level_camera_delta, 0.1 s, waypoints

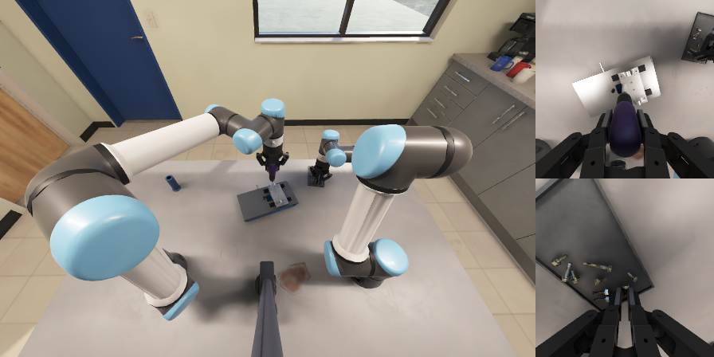R 289 825 604, -3 97 -23, 78 -12 -62, 8. L 20 593 509, 1 100 1, 100 -1 2, 34. Camera 1616, 0 80 60, 100 0 0

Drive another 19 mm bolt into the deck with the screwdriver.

R500502500521501497501 L500504500500498501490
